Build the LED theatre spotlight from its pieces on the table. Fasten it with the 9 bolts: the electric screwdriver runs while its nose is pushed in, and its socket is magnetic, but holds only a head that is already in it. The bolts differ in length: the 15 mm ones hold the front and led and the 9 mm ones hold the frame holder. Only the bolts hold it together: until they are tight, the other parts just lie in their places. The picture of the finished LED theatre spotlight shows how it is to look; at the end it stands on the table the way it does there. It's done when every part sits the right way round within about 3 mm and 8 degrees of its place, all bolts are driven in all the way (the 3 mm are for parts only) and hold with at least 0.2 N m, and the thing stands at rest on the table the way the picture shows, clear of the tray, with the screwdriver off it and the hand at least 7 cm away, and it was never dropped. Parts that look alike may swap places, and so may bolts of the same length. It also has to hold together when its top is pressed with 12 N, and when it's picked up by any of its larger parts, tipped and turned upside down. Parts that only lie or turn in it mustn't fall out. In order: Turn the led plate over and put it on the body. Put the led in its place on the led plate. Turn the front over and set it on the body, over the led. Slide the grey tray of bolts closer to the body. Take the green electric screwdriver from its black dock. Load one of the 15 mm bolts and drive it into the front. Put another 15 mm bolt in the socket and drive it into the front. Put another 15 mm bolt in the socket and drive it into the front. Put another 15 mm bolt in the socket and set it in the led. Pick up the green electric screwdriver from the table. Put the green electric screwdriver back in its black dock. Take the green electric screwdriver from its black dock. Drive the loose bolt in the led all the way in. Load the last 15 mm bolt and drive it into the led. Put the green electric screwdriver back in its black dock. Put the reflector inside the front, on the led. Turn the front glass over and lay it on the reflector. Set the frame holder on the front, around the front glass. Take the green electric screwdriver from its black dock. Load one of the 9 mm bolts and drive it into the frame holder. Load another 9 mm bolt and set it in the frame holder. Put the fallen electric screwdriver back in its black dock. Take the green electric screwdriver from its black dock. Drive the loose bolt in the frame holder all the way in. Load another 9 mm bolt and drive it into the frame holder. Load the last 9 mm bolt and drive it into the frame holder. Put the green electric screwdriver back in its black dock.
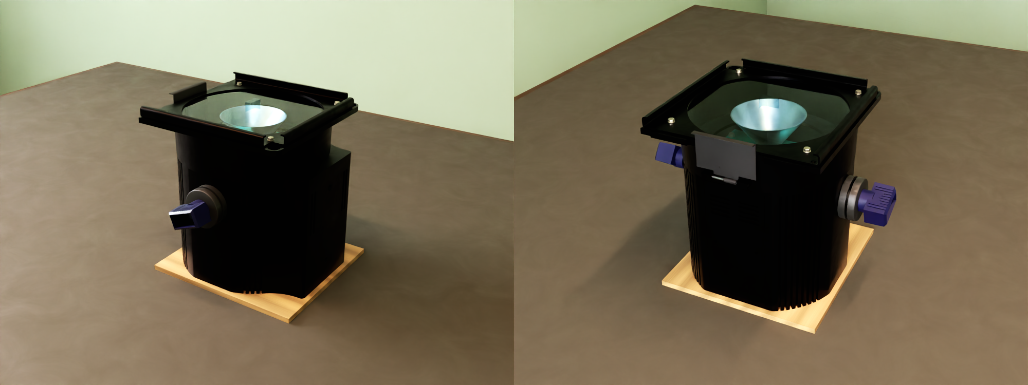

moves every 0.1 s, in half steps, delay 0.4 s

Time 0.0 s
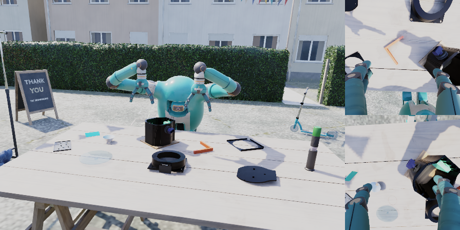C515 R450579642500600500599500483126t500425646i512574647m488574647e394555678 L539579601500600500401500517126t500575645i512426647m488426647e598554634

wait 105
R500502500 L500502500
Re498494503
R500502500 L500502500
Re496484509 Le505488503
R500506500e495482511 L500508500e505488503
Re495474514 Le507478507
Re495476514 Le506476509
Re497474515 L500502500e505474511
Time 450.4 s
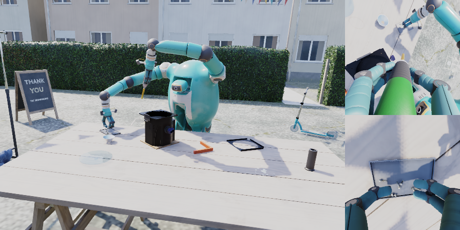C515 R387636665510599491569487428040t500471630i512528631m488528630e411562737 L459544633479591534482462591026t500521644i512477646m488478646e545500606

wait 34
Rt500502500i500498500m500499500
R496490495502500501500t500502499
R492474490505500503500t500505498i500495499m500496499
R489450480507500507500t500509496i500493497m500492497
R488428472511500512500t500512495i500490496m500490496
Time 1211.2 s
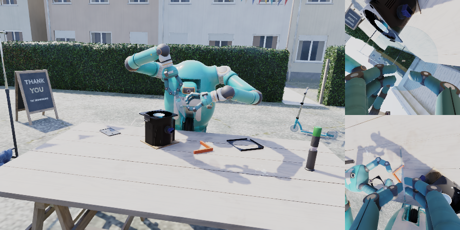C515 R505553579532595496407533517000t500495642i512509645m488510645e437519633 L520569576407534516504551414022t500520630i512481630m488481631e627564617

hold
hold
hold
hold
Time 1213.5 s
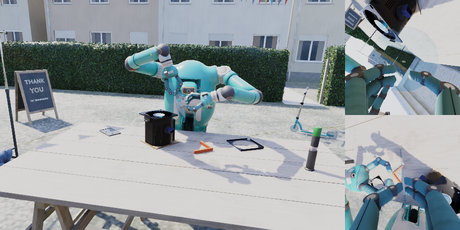C515 R505553579532595496407533517000t500495642i512509645m488510646e437519633 L520569576407534516504551414022t500520630i512481630m488481631e628563617

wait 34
L496502502
L488508504499498502500
L481512506499496502500
L481514506502496501500
L482512505
L482510502500498500500
L483506500
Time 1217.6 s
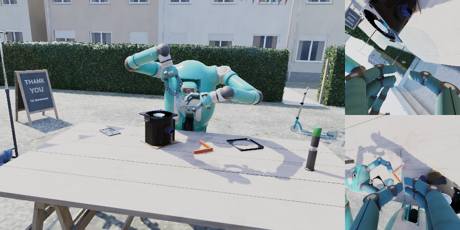C515 R505553579532595496407533517000t500495642i512509645m488510645e437519633 L518570577407534515504550414022t500520630i512481630m488481631e627564617

L486504502
L491502503
hold
hold
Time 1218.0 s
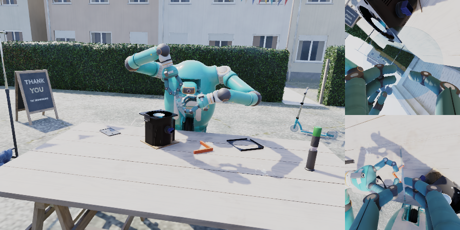C515 R505553579532595496407533517000t500495642i512509645m488510645e437519633 L514572578407533513506551414022t500520630i512481630m488481631e625566617

L500500500t500495500i500504500m500504500
Lm500505500
L498500499t500497499i500501500m500501500
Lt500496498i500502499m500502499
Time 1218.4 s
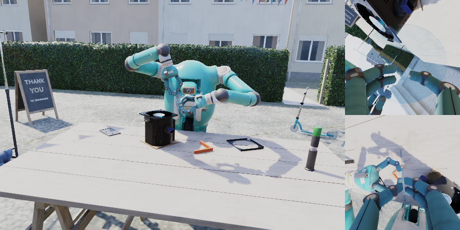C515 R505553579532595496407533517000t500495642i512509645m488510645e437519633 L512573578407533513506551414022t500520630i512481630m488481631e624566617

Lt500494497i500504498m500504498
Lt500493496i500505497m500505497
Lt500496498i500503498m500503498
L497500500t500497499i500502499m500502499
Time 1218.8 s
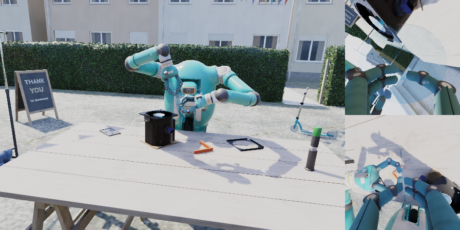C515 R505553579532595496407533517000t500495642i512509645m488510645e437519633 L512573578407533513506551414014t500516629i512484630m488484631e624566616

Li500502500m500502500
L497502500t500496499i500504500m500503500
L497502500
Lt500495498i500505499m500504499
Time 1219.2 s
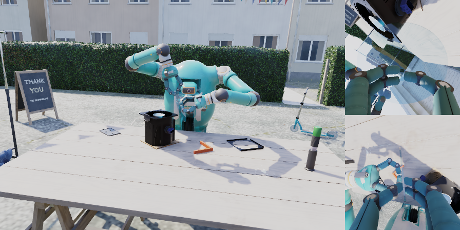C515 R505553579533594496407533517000t500495642i512509645m488510645e437519633 L512573578407533513506551414005t500510627i512488628m488488628e624566616

hold
Lt500495498i500505498
Lm500504499
hold
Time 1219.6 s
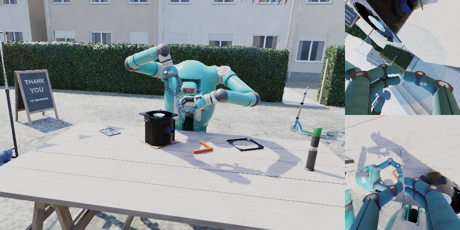C515 R505553579532595496407533517000t500495642i512509645m488510645e437519633 L511573578407533513506551414003t500510627i512489629m488489629e623566616

Lt500494497i500505498m500505498
hold
hold
hold
hold
hold
Li500506497
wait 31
Rt500508496i500493497m500493498
Rt500501500i500499500m500499500
Rt500499500i500501500m500501500
R500500500t500498500i500503500m500503500
Rt500497499i500504499m500503499
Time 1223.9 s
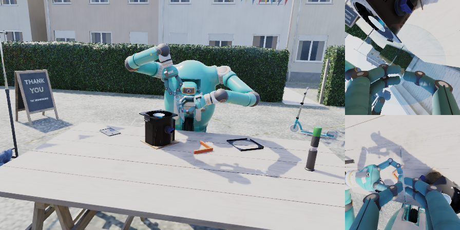C515 R505553579532595496407533517000t500495642i512509645m488510645e437519633 L511573578407533513506551414003t500509628i512489630m488489629e623566616

Rt500490501i500509500m500508500
Rt500487502i500510501m500511500
Rt500488502m500508500
Rt500492502i500505501m500504501
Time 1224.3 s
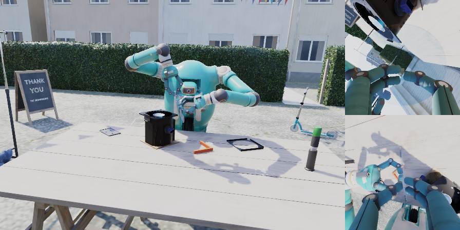C515 R505553579533594496407533517003t500492643i512512646m488513646e437519633 L511574578407533513506551414003t500509628i512489630m488489629e623566616

hold
R498494499
R496484499t500499500
R484472501t500499500e495478507
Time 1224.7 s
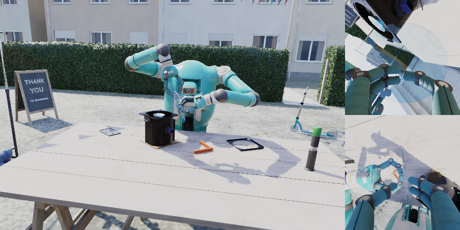C515 R505553578533594496407533517025t500480644i512521646m488522646e437519633 L511574578407533513506551414003t500509628i512489630m488489630e623566616

R471460504
R462460505
R457466506
R465478505
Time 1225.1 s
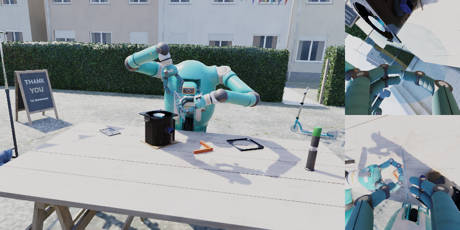C515 R505551578533594496407533517029t500477645i512522647m488523647e437518633 L511574578407533513506551414003t500509628i512489630m488489630e623566616

hold
R497500500
hold
hold
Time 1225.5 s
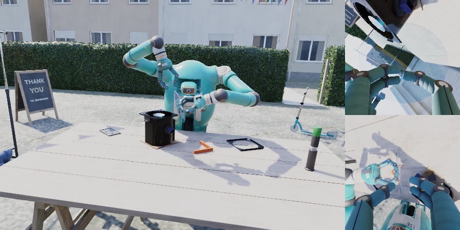C515 R496543579533594496407533517029t500476645i512522647m488523647e434514636 L511573578407533513506551414003t500509628i512489630m488489630e623566616

R500500500
hold
hold
hold
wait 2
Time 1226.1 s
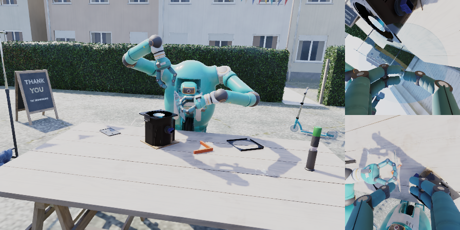C515 R495542579533594496407533517029t500476645i512523647m488523647e433514637 L511573578407533513506551414003t500509628i512489630m488489630e623566616

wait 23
Lt500495497
hold
hold
hold
hold
hold
hold
hold
hold
hold
hold
hold
hold
hold
Lm500505497
hold
hold
hold
R497500500
R487506508500500503500
R470512518
R446522528501500506500
R427530539500500510500 L498496503497502498500
R415534545502500511500 L490480515480508484500
R412534546502500511500 L479464530463518469500
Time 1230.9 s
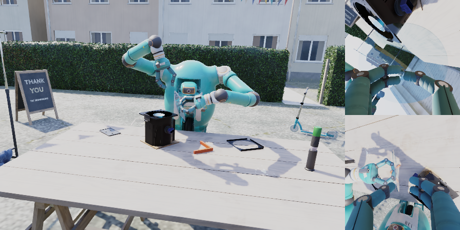C515 R493543581531595496407532517029t500476645i512522647m488523647e432514637 L511573578407533513506551414003t500509628i512489630m488489630e623566616

R412532546502500511500 L463464550453526460500i500505498e468398458
R412532546504500512500 L449476569450532453500
R413532544504500512500 L446478574450538453500
R414534543502500511500e458500564 L446480574453542452500t500494498m500506497
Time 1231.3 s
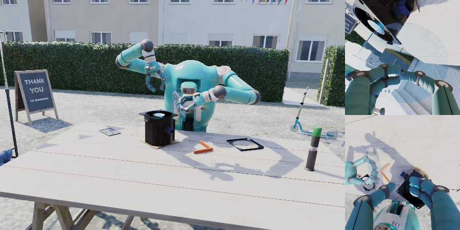C515 R477550589525597497405525518029t500476645i512523647m488523647e420517646 L510571580410542513506541409003t500509628i512489630m488489630e623563615

R413532544502500511500 L446484574458546451500
R409530546501498513500 L444488578464550450500t500494497i500506497
R409534546502498511500 L444494578469554449500
R412530546502500511500 L443496575474554450500
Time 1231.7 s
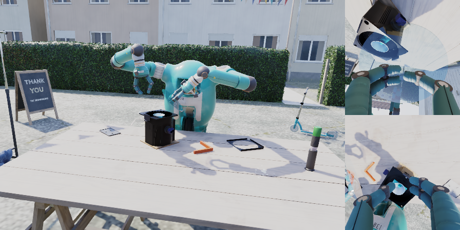C515 R458557599517599498403517518029t500476645i512523647m488523647e409519658 L500566595434574512488506401003t500509628i512489630m488489630e612542606

R413528544501502513500 L444500573480554452500
R420528542502500511500 L449506569486550456500
R439522531501500508500 L466528549492536470500
R462514520501500506500 L483554525496518485500e450512519
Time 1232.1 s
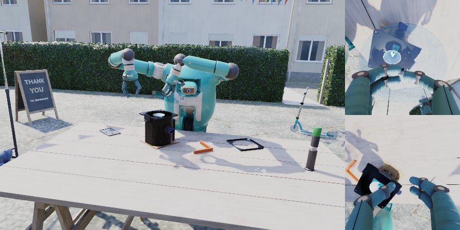C515 R438564609508600499402508517029t500476645i512523647m488523647e401519674 L488565611470595508450492414002t500509629i512489630m488489630e584524604

R484504509 L495570507499506494500
R497500500 L498572499
L497572498
L496568499
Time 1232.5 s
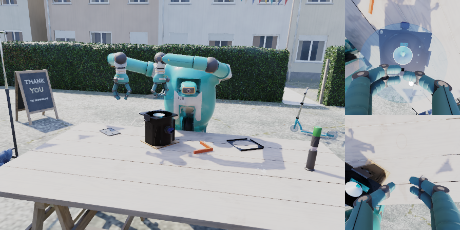C515 R422570617501600500402501518029t500476645i512523647m488523647e397518686 L480570624500600504425502434002t500509629i512489630m488489630e555517613

L498554499
L500540500
R500500500 L500520500
hold
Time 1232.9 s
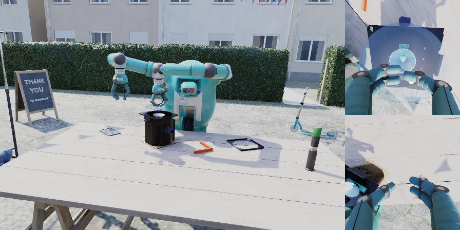C515 R421570617501600500402501518029t500476645i512523647m488523647e397518688 L479586624501600504424503435002t500509629i512489630m488489630e553525613

L500498500
hold
hold
hold
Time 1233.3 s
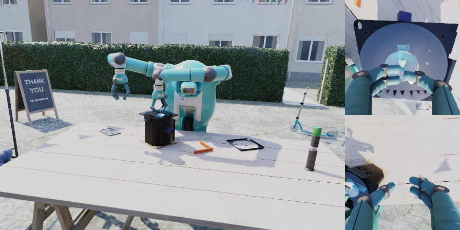C515 R421570617501600500402501518029t500476645i512523647m488523647e396518688 L479593623501600504424503435002t500509629i512489630m488489630e553530613

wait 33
L500500500499504502500
L501504498496508502500
L501506498495508504500e504494498
L500506500
L500506500
L502506501
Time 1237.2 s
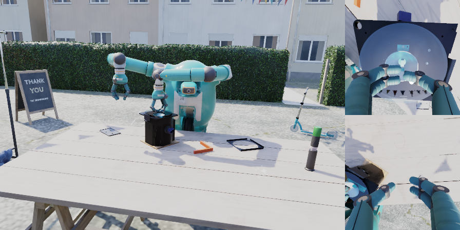C515 R421570617501600500402501518029t500476645i512523647m488523647e396518688 L479593624500600504423503436002t500509629i512489630m488489630e553530613

L502504501
L503502502
L503502502501500498500
L502502501502500497500
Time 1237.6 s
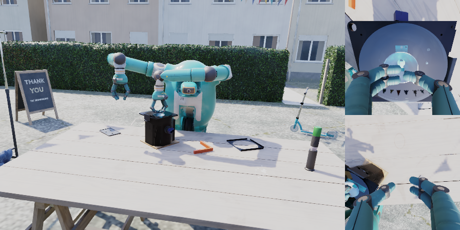C515 R421570617501600500402501518029t500476645i512523647m488523647e396518688 L479595623499600501421500438002t500509629i512489630m488489630e554530612

L500504500503500495500i500505497
L500504500
L500504500501502498500
hold
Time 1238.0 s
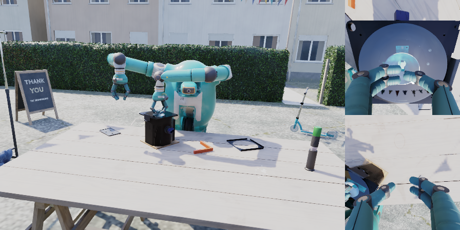C515 R421570617501600500402501518029t500476645i512523647m488523647e396518688 L479596623499600502421500438002t500509629i512490630m488490630e554531612

hold
Li500505498
hold
hold
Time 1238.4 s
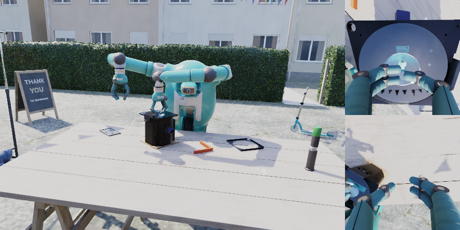C515 R421570617501600500402501518029t500476645i512523647m488523647e396518688 L479596623501600503421503439002t500509629i512490630m488490630e552531613

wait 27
L500504500t500496498i500503499m500503498
Lt500499500i500501500m500501500
Lt500502500i500499500m500499500
Lt500503500i500497500m500497500
Lt500504500i500496500m500496500
Li500497500
Li500497500m500499500
Lt500502501
Lt500507502i500494501m500497500
Lt500508502i500494501
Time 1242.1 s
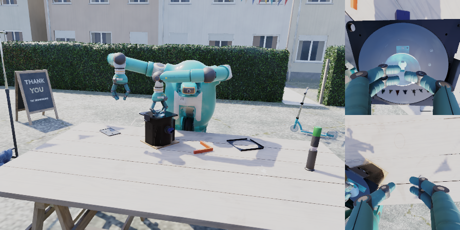C515 R421570617501600500402501518029t500476645i512523647m488523647e396518688 L479596623502600504421503439007t500512628i512487630m488487630e552531613

Lt500509502i500494501
Lt500507502i500496501
hold
Lt500504503i500499501m500499501
hold
